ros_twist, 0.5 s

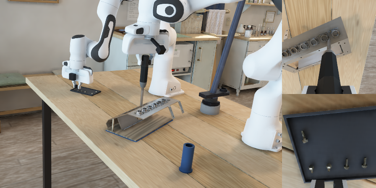R 522 -531 33, 0 0 -100, -44 90 0, 11. L 503 85 317, 0 0 -100, 100 0 0, 28. Camera 1229 1119 595, -54 -78 -31, -83 55 8

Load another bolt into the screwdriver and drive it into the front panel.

right_twist: {linear: {x: -0.002, y: -0.001, z: -0.007}, angular: {x: 0.00, y: 0.00, z: 0.02}}
right_gripper: {position: 0.011}
left_twist: {linear: {x: 0.002, y: 0.001, z: -0.008}, angular: {x: 0.00, y: 0.00, z: 0.00}}
left_gripper: {position: 0.000}
